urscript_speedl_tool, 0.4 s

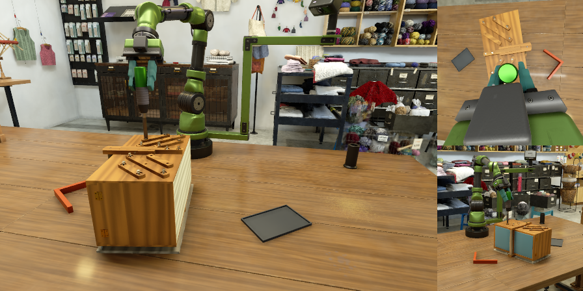R -199 75 696, 0 82 -57, -100 1 1, 35. Camera 400, 0 33 95, 100 -1 0

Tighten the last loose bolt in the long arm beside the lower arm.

speedl(in_tool([0.092, 0.000, -0.019, -0.02, 0.00, 0.02]), a=5)
rq_move(186)
